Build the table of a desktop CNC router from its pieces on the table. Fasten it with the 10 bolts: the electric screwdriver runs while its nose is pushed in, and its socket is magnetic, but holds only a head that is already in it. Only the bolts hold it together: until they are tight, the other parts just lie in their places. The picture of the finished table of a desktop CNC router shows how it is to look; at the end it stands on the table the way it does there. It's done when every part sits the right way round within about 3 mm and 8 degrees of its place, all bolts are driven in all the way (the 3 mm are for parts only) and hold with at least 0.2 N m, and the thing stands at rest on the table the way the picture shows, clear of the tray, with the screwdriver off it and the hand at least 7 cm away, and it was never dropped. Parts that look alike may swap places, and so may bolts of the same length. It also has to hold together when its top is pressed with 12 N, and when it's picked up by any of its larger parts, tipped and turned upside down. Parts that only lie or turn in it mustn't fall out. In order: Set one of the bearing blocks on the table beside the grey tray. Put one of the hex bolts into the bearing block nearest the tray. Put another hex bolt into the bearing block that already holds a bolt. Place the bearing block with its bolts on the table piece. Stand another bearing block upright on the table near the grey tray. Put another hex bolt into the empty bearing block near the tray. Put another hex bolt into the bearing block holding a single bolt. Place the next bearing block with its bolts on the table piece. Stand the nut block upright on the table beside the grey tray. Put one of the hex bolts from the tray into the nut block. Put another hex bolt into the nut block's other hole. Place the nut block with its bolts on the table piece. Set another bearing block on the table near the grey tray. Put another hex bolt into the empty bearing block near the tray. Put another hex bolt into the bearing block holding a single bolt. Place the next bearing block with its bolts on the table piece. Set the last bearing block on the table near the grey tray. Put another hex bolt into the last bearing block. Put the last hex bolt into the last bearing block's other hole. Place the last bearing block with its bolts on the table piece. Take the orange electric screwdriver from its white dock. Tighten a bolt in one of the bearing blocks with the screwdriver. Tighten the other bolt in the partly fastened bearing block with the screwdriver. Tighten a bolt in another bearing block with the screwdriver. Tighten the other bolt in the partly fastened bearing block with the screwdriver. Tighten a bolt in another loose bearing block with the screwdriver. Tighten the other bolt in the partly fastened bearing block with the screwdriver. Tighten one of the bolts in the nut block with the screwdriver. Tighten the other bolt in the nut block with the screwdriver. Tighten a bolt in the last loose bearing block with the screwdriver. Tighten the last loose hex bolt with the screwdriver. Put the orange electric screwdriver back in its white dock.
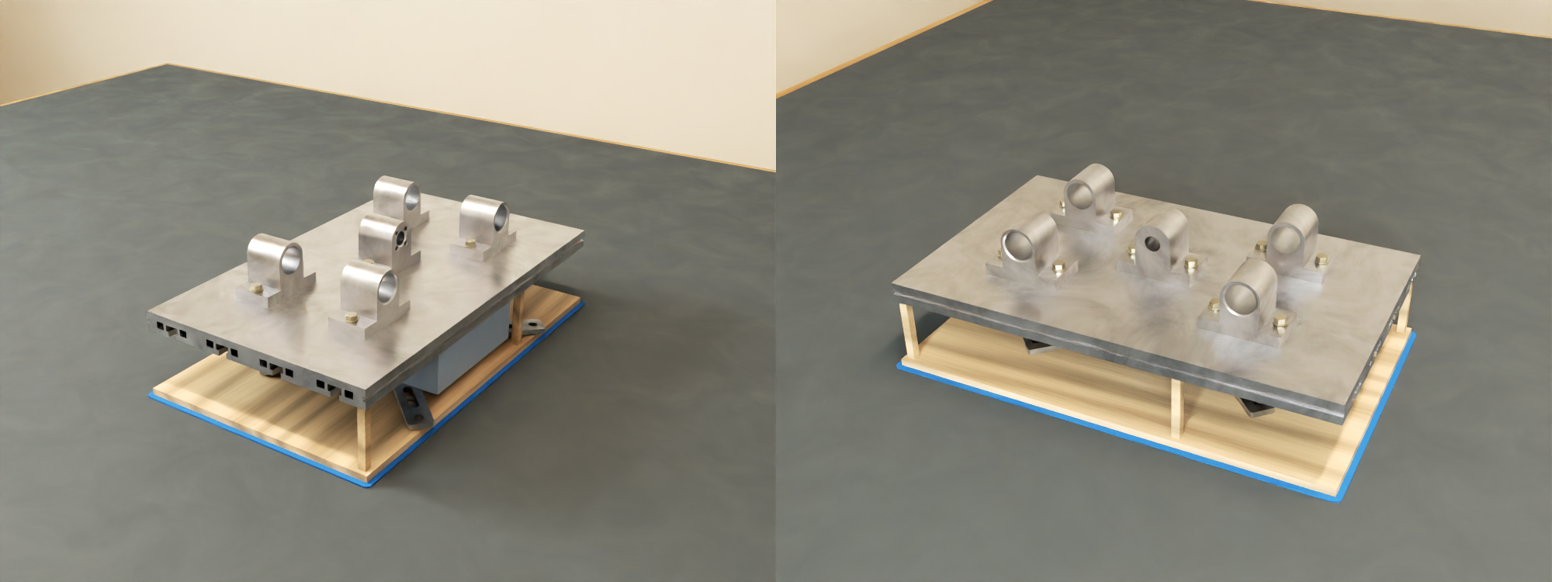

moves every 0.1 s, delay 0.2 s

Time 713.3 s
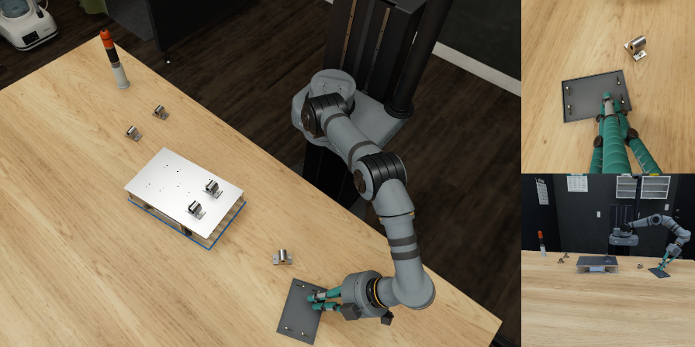C556 R534764332444581518488471595012e561678370

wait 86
R500500500
R500498500
R499492500500500498500
R498485501500500496500
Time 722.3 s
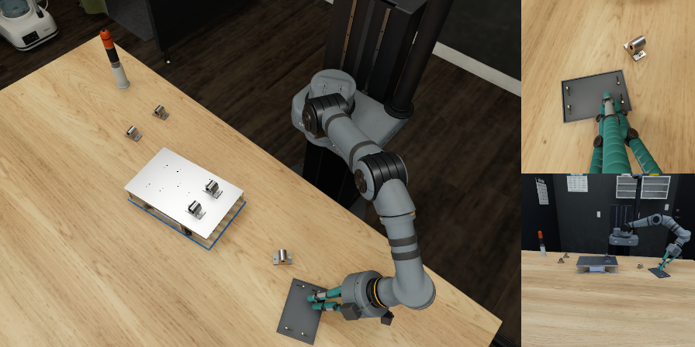C556 R534764332444581518488470595012e561678370

R495474504501498490500
R491464507503496482500
R483461513503495474500
R477465518503494470500
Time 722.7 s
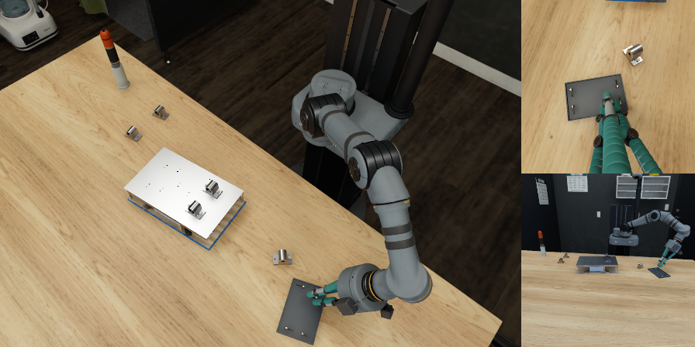C556 R532753334457588518480471594012e553667375

R473474523503493468500
R472484527502492467500
R470494530500493466500
R470501532498495466500
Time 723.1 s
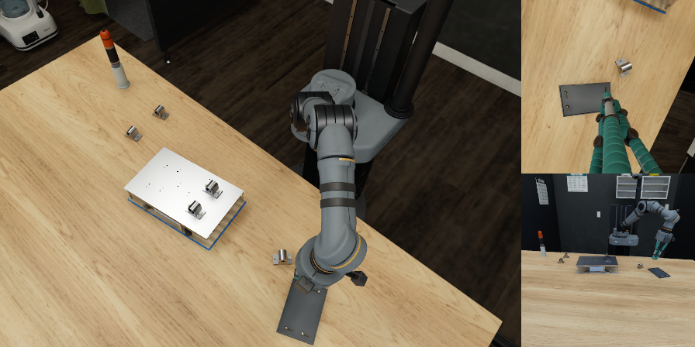C556 R521741343499598518459483590012e527654387

R471510530495497466500
R473519527493499467500
R477528522492500470500
R483535515492501474500
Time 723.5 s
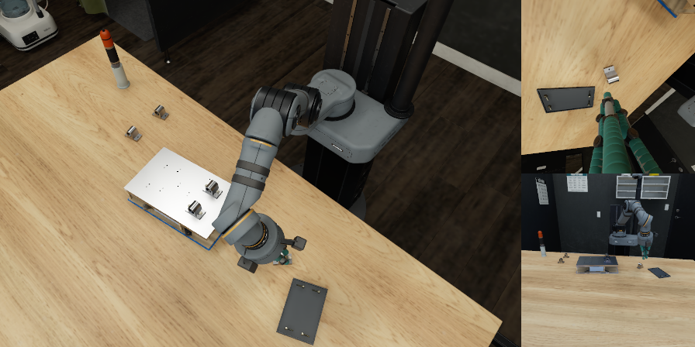C556 R509745356545588512453512587012e500658397

R490533509494502482500
R496526506496501490500
R500515503
R500508501
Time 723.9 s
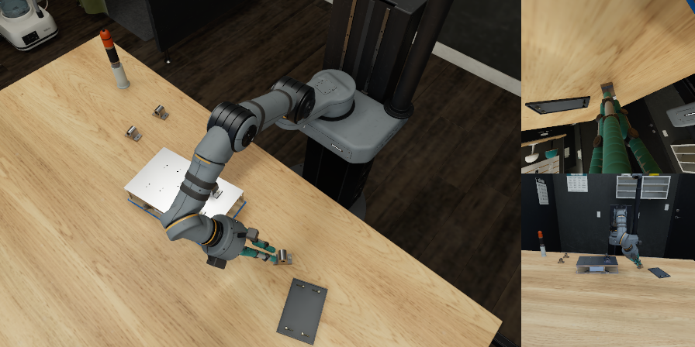C556 R504758361568573504460532586012e484670398

R501504500
hold
hold
hold
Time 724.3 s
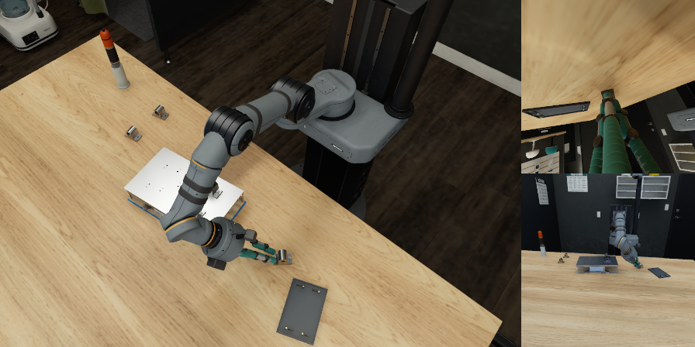C556 R505761362569572503461534585012e482673398

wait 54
R500501500500500499500
R500501501501500498500
R500501501
hold
